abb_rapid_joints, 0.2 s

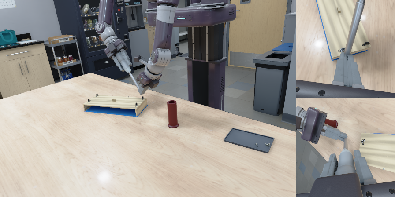R joints 0 31 62 67 69 43 -97, 431 -46 230, 2 64 -76, 58 -63 -52, 35. L joints 1 55 58 51 71 43 24, 432 54 126, 0 -64 -77, -100 0 0, 1. Torso joints 890. Base. Camera 1031 804 487, -59 -70 -39, -73 67 -10
T_ROB_R: MoveAbsJ [0.1,31.1,62.4,66.6,69.3,43.1,-97.3], vmax, fine, tool0;
T_ROB_R: g_MoveTo 35.5;
T_ROB_L: MoveAbsJ [1.2,55.0,58.2,50.8,70.7,42.6,24.0], vmax, fine, tool0;
T_ROB_L: g_MoveTo 1.1;
Set_torso [889.7];
Set_base [0.0,0.0,0.0];

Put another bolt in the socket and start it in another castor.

T_ROB_R: MoveAbsJ [0.2,31.0,62.3,66.8,69.1,43.4,-97.1], vmax, fine, tool0;
T_ROB_R: g_MoveTo 0.0;
T_ROB_L: MoveAbsJ [1.2,55.0,58.3,50.8,70.7,42.6,24.0], vmax, fine, tool0;
T_ROB_L: g_MoveTo 0.0;
Set_base [0.0,0.1,0.0];
